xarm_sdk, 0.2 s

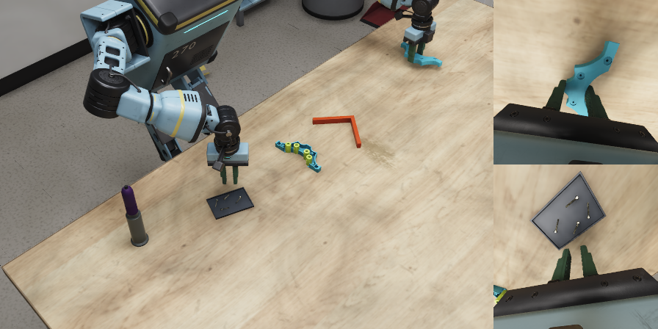R 510 -228 40, 0 0 -100, -71 -71 0, 20. L 526 633 35, 0 0 -100, 6 100 0, 37. Base. Camera 1423 -960 1251, -54 47 -70, 68 73 -4
right.set_servo_cartesian([509.9, -228.0, 39.8, 179.8, -0.1, -45.0])
right.set_gripper_position(152)
left.set_servo_cartesian([525.7, 633.0, 35.2, 179.8, 0.1, 176.7])
left.set_gripper_position(288)
base.move(0.0, 0.0, 0.0)

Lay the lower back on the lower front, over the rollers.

right.set_servo_cartesian([509.9, -228.1, 39.8, 179.8, -0.1, -45.1])
left.set_servo_cartesian([525.6, 632.7, 47.8, 179.8, 0.1, 176.3])
left.set_gripper_position(2)
